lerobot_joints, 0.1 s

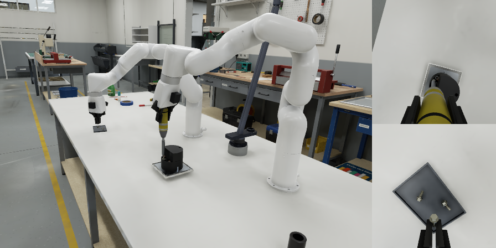R joints -36 33 0 98 1 49 -78, 536 -674 829, 0 2 -100, -66 75 1, 4. L joints 47 -3 -9 120 11 52 137, 434 -6 1015, 5 -25 -97, -97 -26 1, 36. Camera 909 894 1305, -52 -80 -30, -84 54 3
{"right_j1.pos": -36.2, "right_j2.pos": 33.3, "right_j3.pos": 0.1, "right_j4.pos": 98.0, "right_j5.pos": 1.0, "right_j6.pos": 49.2, "right_j7.pos": -78.1, "right_grip.pos": 5, "left_j1.pos": 47.3, "left_j2.pos": -3.0, "left_j3.pos": -8.7, "left_j4.pos": 119.7, "left_j5.pos": 11.4, "left_j6.pos": 52.0, "left_j7.pos": 137.4, "left_grip.pos": 41}

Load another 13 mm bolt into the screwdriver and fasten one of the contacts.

{"right_j1.pos": -35.5, "right_j2.pos": 31.6, "right_j3.pos": 0.4, "right_j4.pos": 99.4, "right_j5.pos": 4.1, "right_j6.pos": 52.4, "right_j7.pos": -72.2, "right_grip.pos": 4, "left_j1.pos": 47.1, "left_j2.pos": -3.8, "left_j3.pos": -8.5, "left_j4.pos": 117.4, "left_j5.pos": 10.9, "left_j6.pos": 54.8, "left_j7.pos": 137.9, "left_grip.pos": 0}
